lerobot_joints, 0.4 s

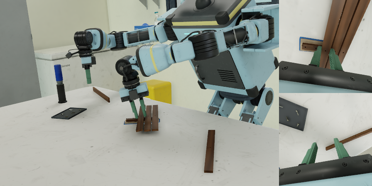R joints 99 63 -60 95 81 -102 58, 520 -421 123, -1 0 -100, -50 -87 1, 48. L joints 117 1 -101 64 96 -88 -70, 540 0 32, -14 11 -98, -73 66 18, 23. Torso joints 356. Base. Camera 1343 1047 453, -59 -77 -24, -78 63 -8
{"right_j1.pos": 99.0, "right_j2.pos": 63.1, "right_j3.pos": -60.0, "right_j4.pos": 94.7, "right_j5.pos": 81.1, "right_j6.pos": -101.5, "right_j7.pos": 58.1, "right_grip.pos": 43, "left_j1.pos": 116.9, "left_j2.pos": 1.4, "left_j3.pos": -101.2, "left_j4.pos": 64.1, "left_j5.pos": 95.8, "left_j6.pos": -87.8, "left_j7.pos": -69.5, "left_grip.pos": 21, "t1.pos": 355.9, "forward.pos": 0.0, "left.pos": 0.0, "turn_left.pos": 0.0}

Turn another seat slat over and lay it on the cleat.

{"right_j1.pos": 99.0, "right_j2.pos": 63.0, "right_j3.pos": -60.0, "right_j4.pos": 94.5, "right_j5.pos": 81.1, "right_j6.pos": -101.5, "right_j7.pos": 58.0, "right_grip.pos": 43, "left_j1.pos": 116.8, "left_j2.pos": 1.5, "left_j3.pos": -101.3, "left_j4.pos": 64.0, "left_j5.pos": 95.7, "left_j6.pos": -87.7, "left_j7.pos": -69.7, "left_grip.pos": 35, "t1.pos": 355.8, "forward.pos": 0.0, "left.pos": 0.0, "turn_left.pos": 0.0}
